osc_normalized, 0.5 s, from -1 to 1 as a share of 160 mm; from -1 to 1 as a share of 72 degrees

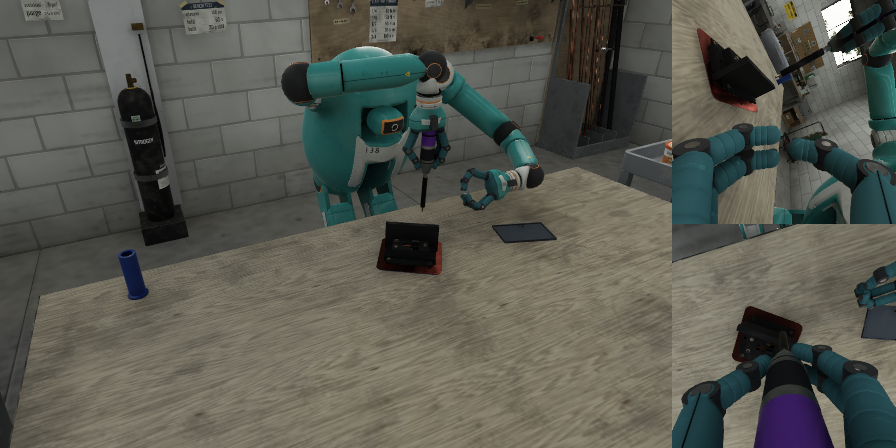R 491 -78 244, -5 4 -100, 21 98 3, 20, tips 0 -20 145, 12 15 146, -12 20 145. L 450 84 108, -9 -99 -6, -48 -1 88, 7, tips 0 13 130, 12 -11 130, -12 -11 130. Base. Camera 1411 -722 664, -81 35 -47, 41 91 -3

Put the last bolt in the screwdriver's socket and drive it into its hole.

[0.236, -0.349, -0.292, 0.000, 0.000, 0.000, 0.92, 0.000, 0.000, 0.000, 0.000, 0.000, 0.000, 0.000, 0.000, 0.000, 0.192, 0.325, -0.059, 0.446, 0.302, 0.022, 0.89, 0.000, 0.000, 0.000, 0.000, 0.000, 0.000, 0.000, 0.000, 0.000, 0.000, 0.000, 0.000]
